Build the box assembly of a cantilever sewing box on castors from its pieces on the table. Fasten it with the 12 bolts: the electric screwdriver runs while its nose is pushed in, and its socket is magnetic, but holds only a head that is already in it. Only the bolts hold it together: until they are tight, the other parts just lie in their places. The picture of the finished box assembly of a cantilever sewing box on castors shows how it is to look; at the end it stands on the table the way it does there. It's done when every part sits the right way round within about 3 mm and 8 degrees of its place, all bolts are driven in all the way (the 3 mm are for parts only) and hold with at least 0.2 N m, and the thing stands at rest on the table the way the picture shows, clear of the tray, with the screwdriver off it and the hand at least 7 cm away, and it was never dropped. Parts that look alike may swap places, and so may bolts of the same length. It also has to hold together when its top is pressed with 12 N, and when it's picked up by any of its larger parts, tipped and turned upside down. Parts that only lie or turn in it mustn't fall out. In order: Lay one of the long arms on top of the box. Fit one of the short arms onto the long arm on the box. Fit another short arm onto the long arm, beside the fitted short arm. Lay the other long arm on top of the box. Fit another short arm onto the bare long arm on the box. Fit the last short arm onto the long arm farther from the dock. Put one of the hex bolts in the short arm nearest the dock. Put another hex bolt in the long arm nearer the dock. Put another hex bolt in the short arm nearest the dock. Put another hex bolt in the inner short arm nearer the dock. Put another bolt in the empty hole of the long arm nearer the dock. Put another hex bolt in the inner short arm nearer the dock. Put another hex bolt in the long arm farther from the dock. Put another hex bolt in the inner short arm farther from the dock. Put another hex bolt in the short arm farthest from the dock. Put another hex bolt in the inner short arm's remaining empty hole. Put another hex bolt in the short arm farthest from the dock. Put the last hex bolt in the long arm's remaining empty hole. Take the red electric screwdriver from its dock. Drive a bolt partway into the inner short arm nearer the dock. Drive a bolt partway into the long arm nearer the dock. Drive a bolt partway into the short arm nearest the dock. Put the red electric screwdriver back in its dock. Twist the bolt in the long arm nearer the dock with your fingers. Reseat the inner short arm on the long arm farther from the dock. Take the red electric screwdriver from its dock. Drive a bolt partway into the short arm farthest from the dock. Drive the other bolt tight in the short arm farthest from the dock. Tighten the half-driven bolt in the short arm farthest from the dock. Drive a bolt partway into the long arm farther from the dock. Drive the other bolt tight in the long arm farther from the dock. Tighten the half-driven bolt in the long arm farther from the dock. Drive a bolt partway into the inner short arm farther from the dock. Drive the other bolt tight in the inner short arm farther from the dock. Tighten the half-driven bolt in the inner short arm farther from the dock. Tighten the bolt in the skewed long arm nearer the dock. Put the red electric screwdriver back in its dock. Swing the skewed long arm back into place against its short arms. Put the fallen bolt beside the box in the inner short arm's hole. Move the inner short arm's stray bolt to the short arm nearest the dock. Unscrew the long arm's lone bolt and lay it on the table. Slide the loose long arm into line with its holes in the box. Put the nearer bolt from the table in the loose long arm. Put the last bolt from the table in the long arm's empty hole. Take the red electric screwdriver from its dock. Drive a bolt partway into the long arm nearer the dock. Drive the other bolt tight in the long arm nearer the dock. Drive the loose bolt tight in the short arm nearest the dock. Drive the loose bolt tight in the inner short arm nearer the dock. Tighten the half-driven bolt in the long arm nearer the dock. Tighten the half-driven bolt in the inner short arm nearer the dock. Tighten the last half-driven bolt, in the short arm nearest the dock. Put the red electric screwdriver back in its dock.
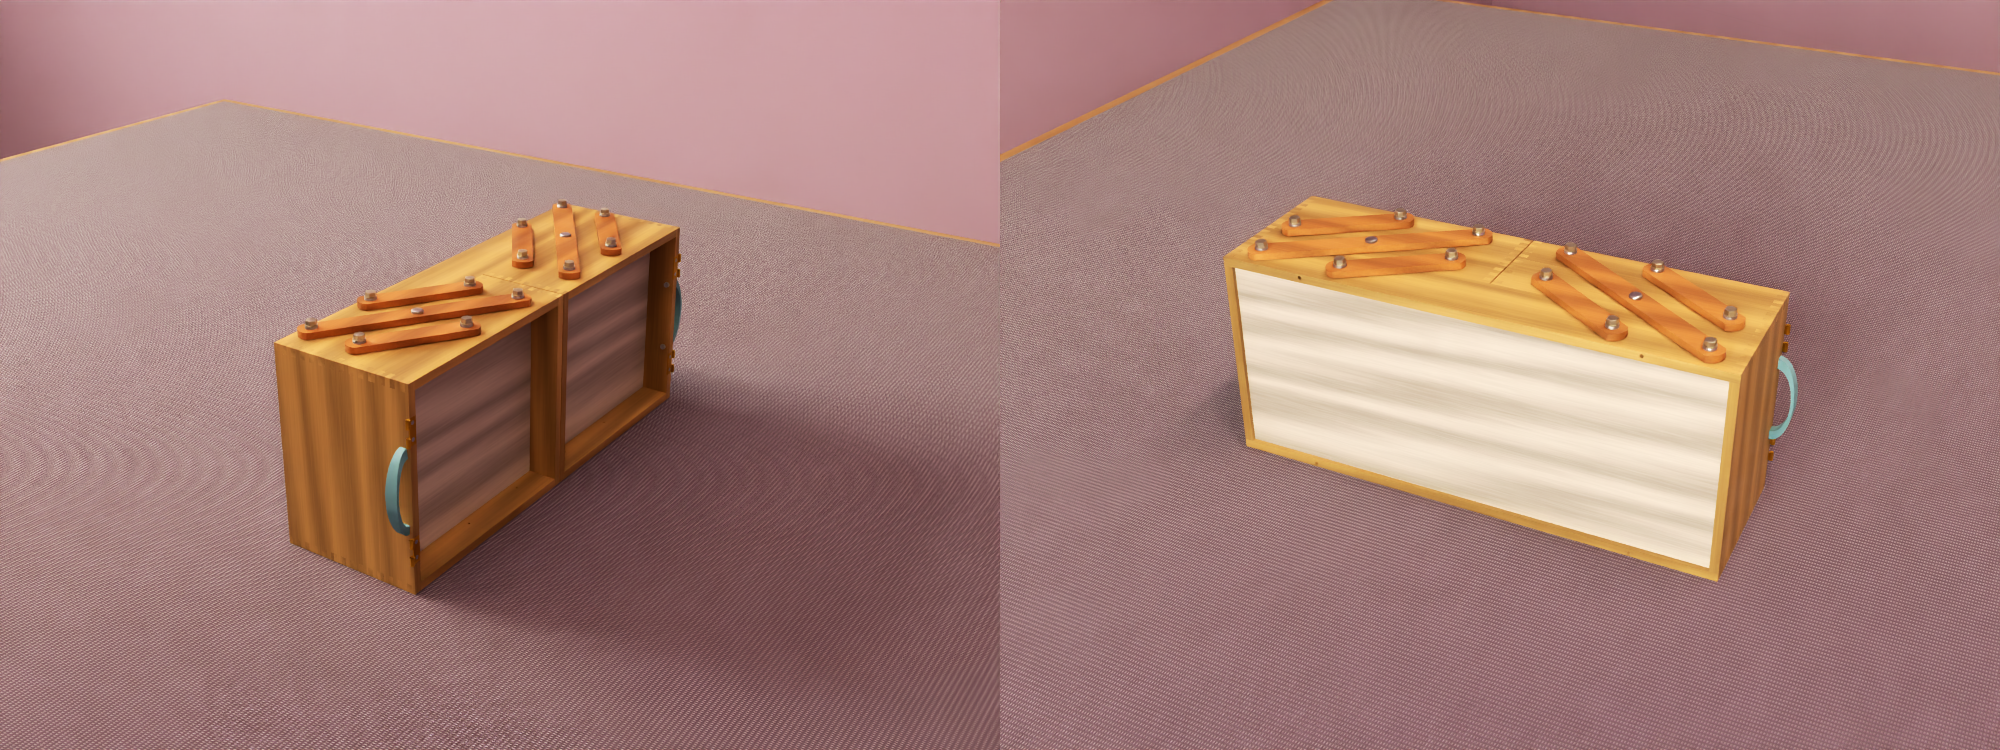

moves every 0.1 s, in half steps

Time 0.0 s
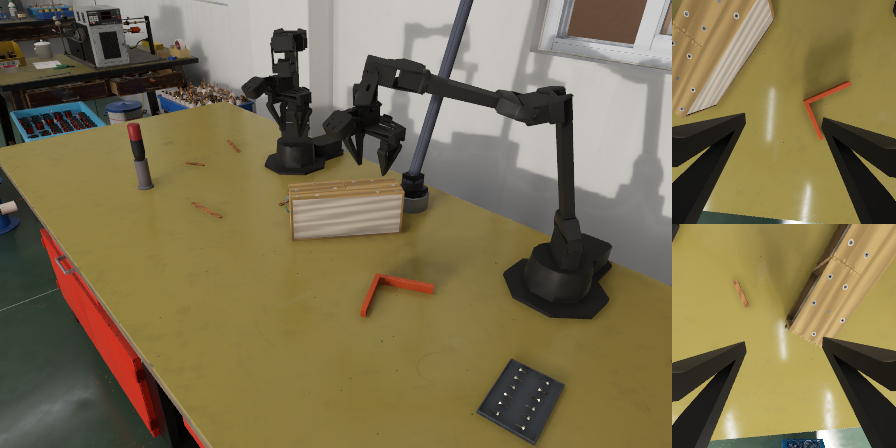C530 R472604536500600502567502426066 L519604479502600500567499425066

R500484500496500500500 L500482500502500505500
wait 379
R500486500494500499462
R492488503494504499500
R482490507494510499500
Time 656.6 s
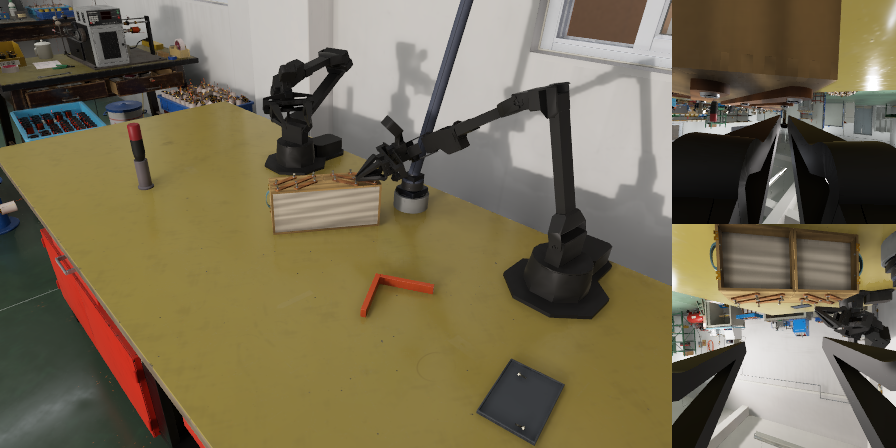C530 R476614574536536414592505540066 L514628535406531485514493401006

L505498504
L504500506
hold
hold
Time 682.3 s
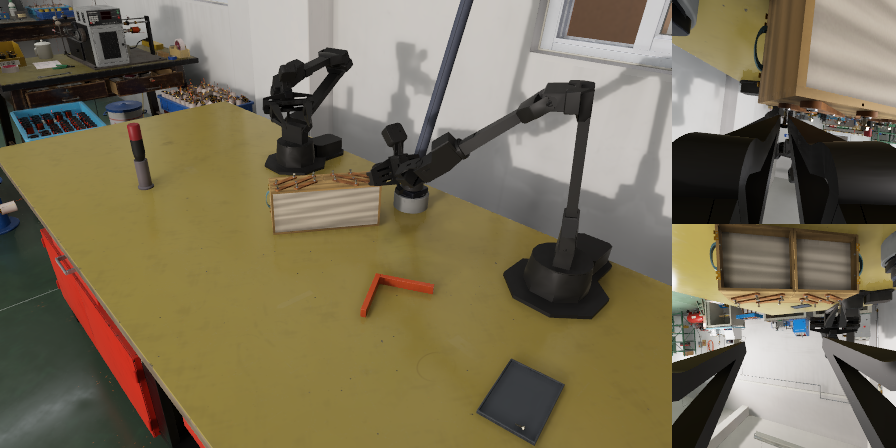C530 R476614574536536414592505540066 L529634543457542579412497453006

hold
L497498497
L497498497500500500500
hold
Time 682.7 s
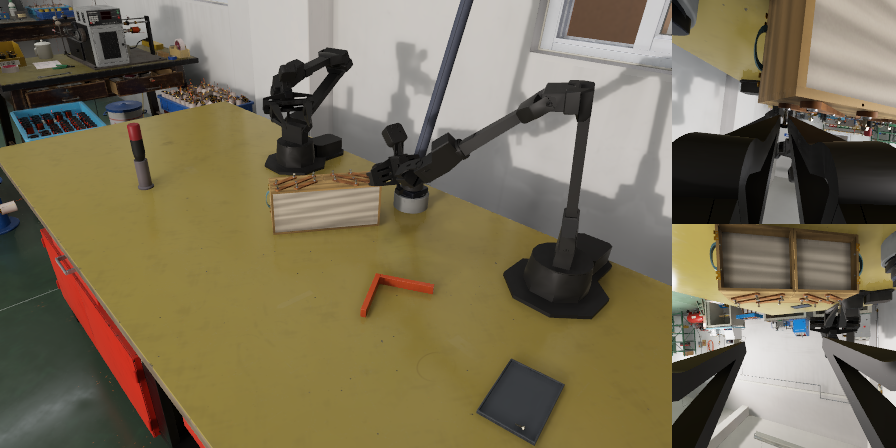C530 R476614574536536414592505540066 L529634543457542580411497454006

hold
hold
hold
L496498498
L498498499
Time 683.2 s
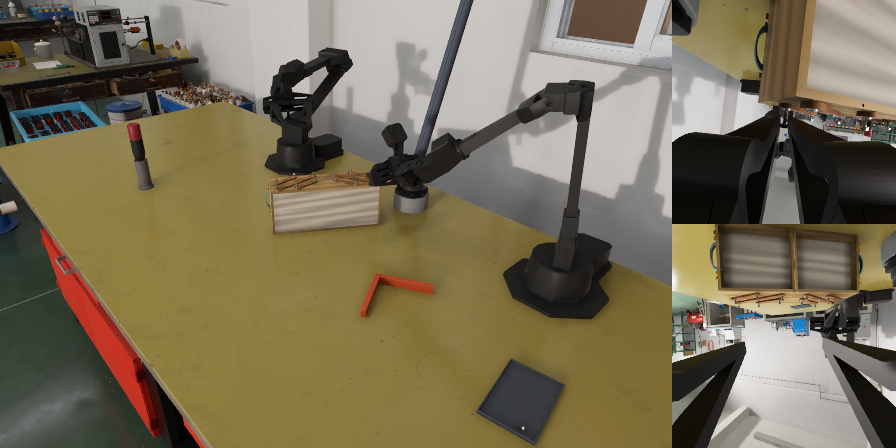C530 R476614574536536414592505540066 L529634543457542580411497454006

L499496502502500501500
L501498503
L501500503
L503502503
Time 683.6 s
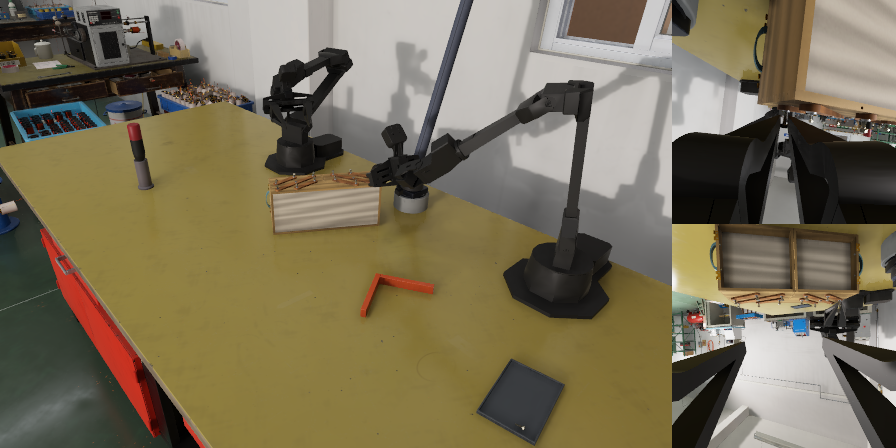C530 R476614574536536414592505540066 L529634543457542580412497453006

L503500503
hold
hold
hold
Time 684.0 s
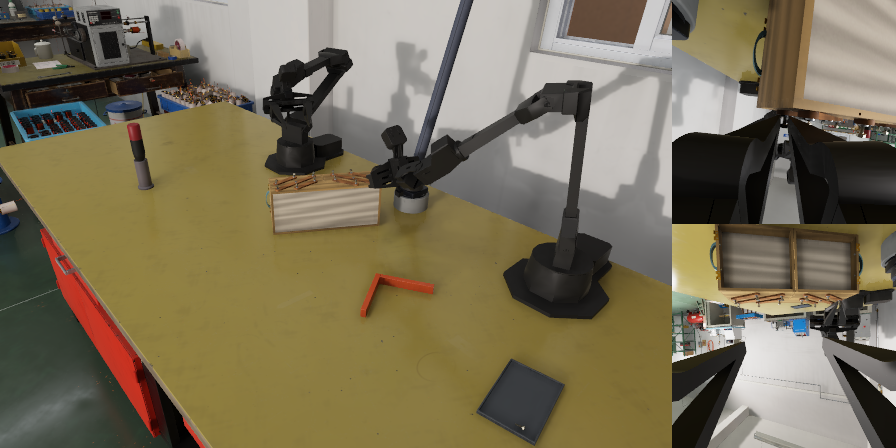C530 R476614574536536414592505540066 L529635543457542579412497453006

hold
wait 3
L497490503503502503500
L490486502503500503500
L488484501
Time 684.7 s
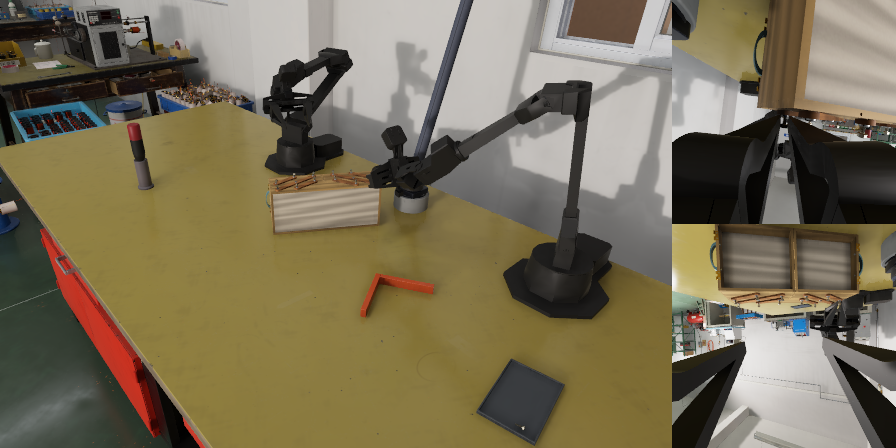C530 R476614574536536414592505540066 L529635543457542580412497454006

L485484500
hold
L486484498502498505500
hold
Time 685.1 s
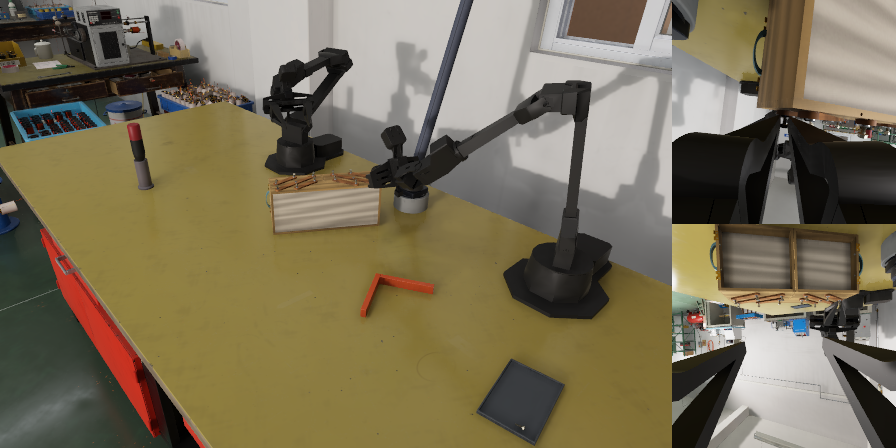C530 R476614574536536414592505540066 L529635543457542580411497454006

hold
hold
hold
hold
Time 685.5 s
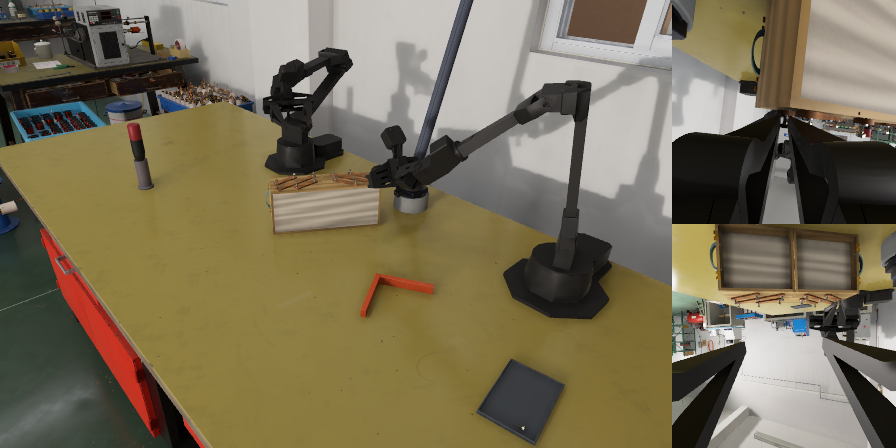C530 R476614574536536414592505540066 L529635543457542580412497453006

hold
hold
hold
hold
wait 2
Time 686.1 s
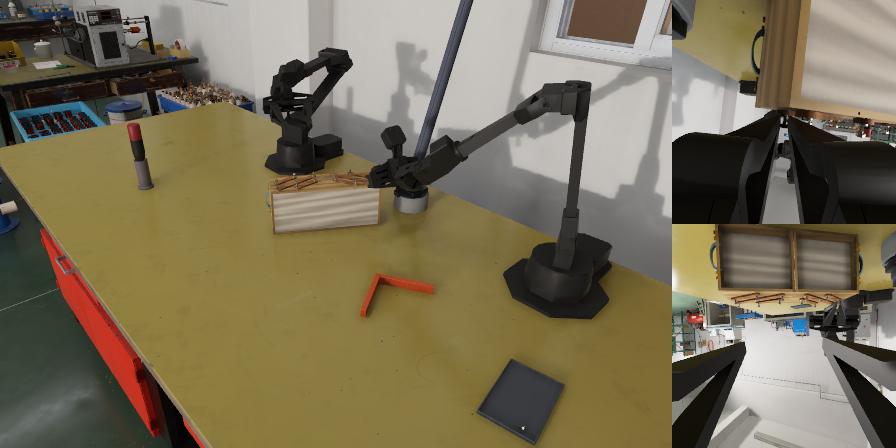C530 R476614574536536414592505540066 L529635543457542580412497453006

hold
hold
hold
hold
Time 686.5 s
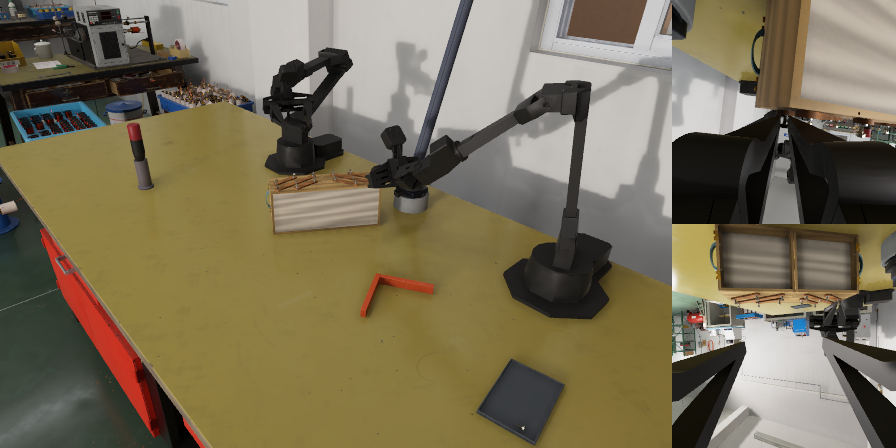C530 R476614574536536414592505540066 L529635543457542580412497453006

hold
hold
hold
hold
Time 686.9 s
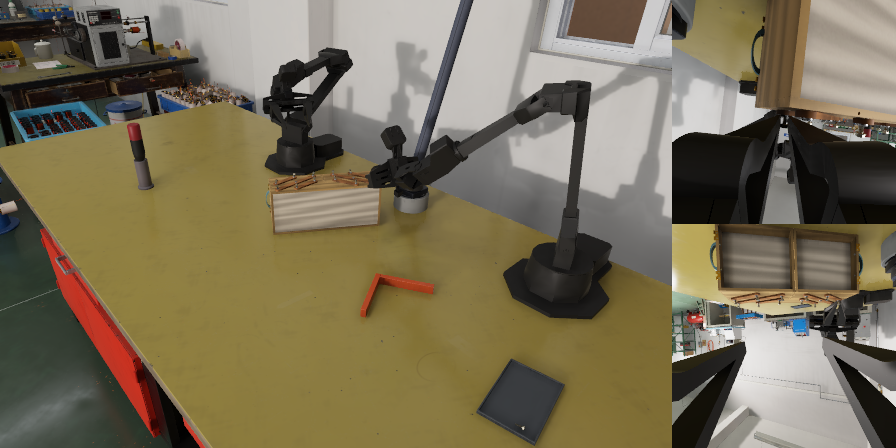C530 R476614574536536414592505540066 L529635543457542580412497453006

hold
hold
hold
hold
L489484500503500503509
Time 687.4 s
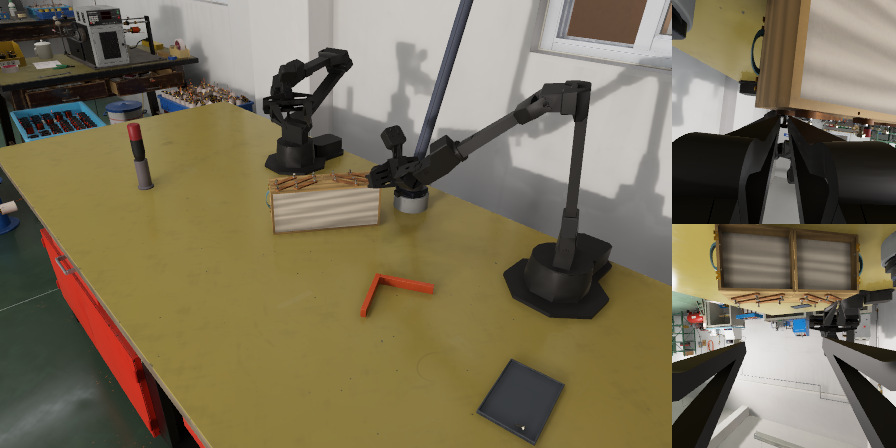C530 R476614574536536414592505540066 L529635543457542580412497453006

hold
hold
hold
L491482500505498504500
